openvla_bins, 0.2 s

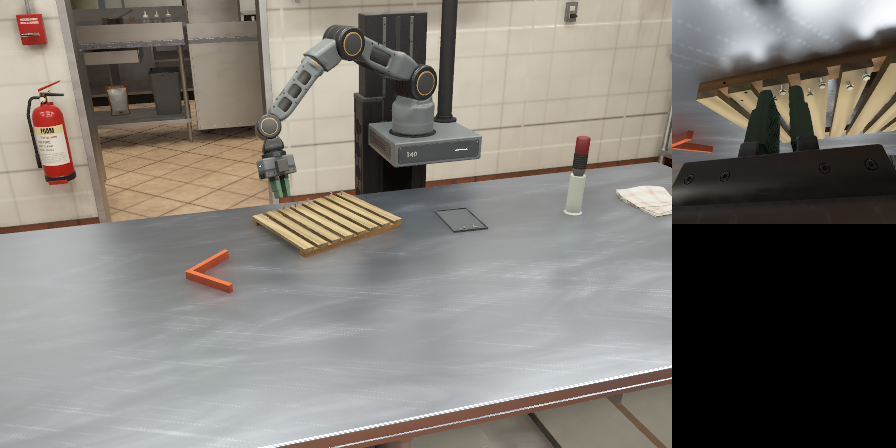R -153 -87 1667, 20 98 8, 85 -22 48, 13. Base. Camera 638, -2 -92 -40

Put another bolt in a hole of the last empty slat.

149 127 111 147 152 147 36 128 128 128
